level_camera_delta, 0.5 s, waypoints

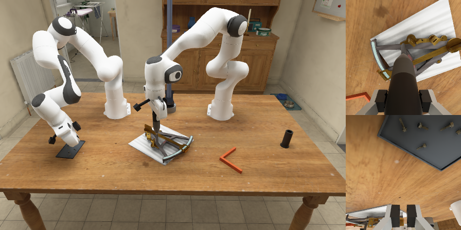R -491 722 922, 32 92 22, -47 -5 88, 8. L -76 586 938, 0 100 0, -42 0 91, 37. Camera 822, 1 53 85, 100 -1 0

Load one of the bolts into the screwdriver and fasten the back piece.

R470505507477438508501 L500499500500500500490
